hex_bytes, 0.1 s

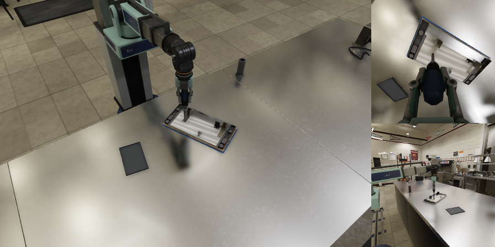R -9 725 796, 1 100 1, 100 -1 -1, 30. Base. Camera 1647, -1 74 67, 100 1 0

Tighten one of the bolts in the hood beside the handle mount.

7FF80E7DA800800800FEE800800800
